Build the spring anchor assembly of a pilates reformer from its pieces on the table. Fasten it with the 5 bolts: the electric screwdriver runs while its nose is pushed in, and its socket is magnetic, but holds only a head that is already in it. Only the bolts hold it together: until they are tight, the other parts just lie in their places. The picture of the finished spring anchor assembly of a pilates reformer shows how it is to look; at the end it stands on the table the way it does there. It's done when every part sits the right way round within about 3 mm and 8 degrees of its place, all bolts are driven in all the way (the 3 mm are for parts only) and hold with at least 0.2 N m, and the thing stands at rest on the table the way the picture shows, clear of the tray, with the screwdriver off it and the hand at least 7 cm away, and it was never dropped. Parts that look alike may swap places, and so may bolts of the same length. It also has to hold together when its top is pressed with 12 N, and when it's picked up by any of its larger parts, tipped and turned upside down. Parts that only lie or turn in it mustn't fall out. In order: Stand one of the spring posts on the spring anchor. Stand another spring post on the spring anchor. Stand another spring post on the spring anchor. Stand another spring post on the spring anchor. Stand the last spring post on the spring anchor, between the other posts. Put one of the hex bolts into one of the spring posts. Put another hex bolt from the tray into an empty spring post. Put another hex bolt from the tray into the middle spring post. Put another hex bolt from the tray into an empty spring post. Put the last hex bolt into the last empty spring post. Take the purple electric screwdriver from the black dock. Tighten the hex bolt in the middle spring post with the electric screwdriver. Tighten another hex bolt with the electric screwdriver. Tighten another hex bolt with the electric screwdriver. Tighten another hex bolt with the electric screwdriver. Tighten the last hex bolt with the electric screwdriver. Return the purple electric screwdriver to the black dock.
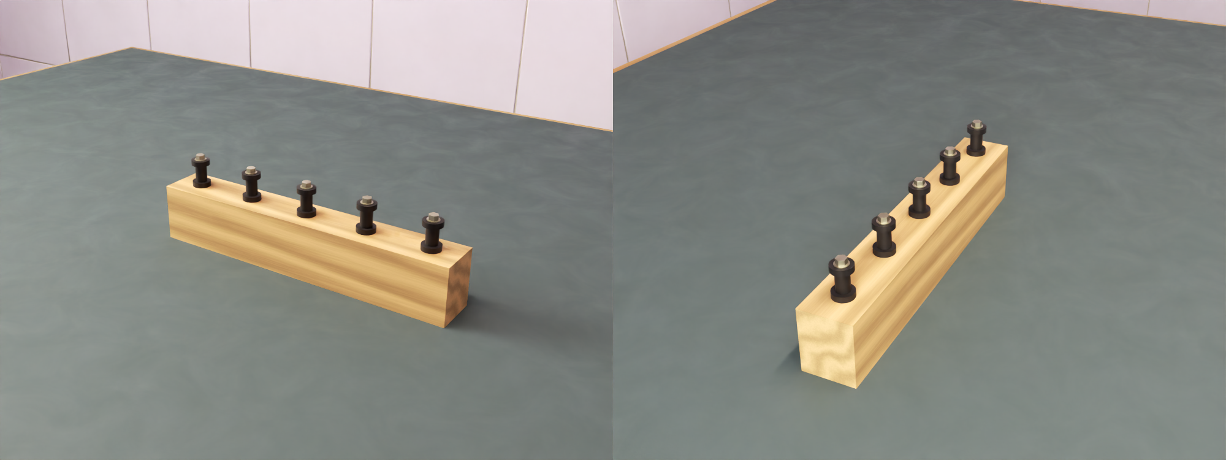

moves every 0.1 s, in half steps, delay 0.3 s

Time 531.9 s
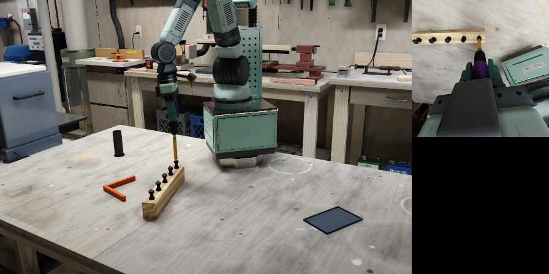C518 R469596599510599499507500600035e507474627

hold
R503506501
R503506501
hold
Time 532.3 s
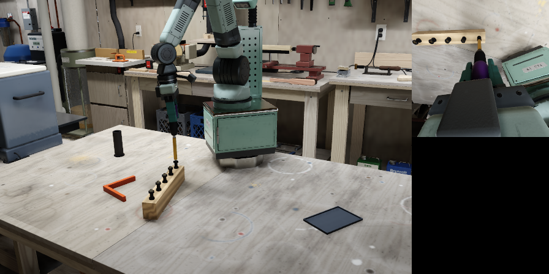C518 R469597599510599500507500600035e507475626

R502506499
hold
R502506499
hold
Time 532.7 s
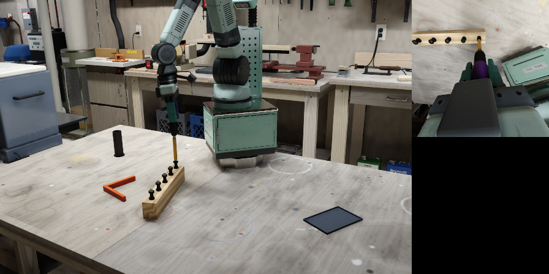C518 R469597599510600499507500600035e507475626

hold
hold
hold
hold
